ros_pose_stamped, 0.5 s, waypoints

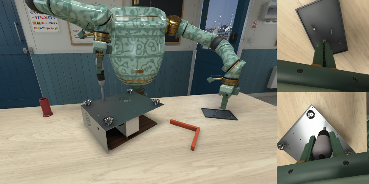R 389 -213 256, 0 -19 -98, -100 -2 0, 31. L 449 395 54, 0 0 -100, -61 79 0, 2. Base. Camera 980 -120 364, -93 13 -35, 14 99 -1
right_pose: {position: {x: 0.3894, y: -0.2130, z: 0.2557}, orientation: {x: 0.711, y: -0.697, z: 0.066, w: 0.067}}
right_gripper: {position: 0.0311}
left_pose: {position: {x: 0.4487, y: 0.3946, z: 0.0543}, orientation: {x: -0.323, y: 0.946, z: 0.000, w: 0.000}}
left_gripper: {position: 0.0016}
base: {forward: 0.0000, left: 0.0000, turn_left: 0.000}

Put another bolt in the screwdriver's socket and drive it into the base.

right_pose: {position: {x: 0.3894, y: -0.2130, z: 0.2557}, orientation: {x: 0.711, y: -0.697, z: 0.071, w: 0.070}}
right_gripper: {position: 0.0213}
left_pose: {position: {x: 0.4492, y: 0.3946, z: 0.0540}, orientation: {x: -0.322, y: 0.947, z: 0.001, w: 0.001}}
left_gripper: {position: 0.0000}
